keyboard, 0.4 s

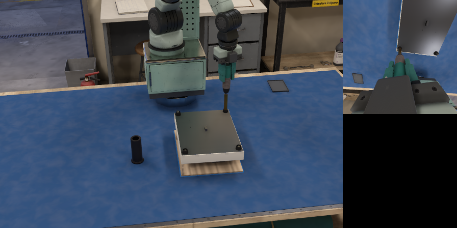R 190 777 1539, 1 100 0, -92 1 -39, 30. Camera 1024, -1 52 85, 100 3 0

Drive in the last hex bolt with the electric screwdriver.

> r7 x10
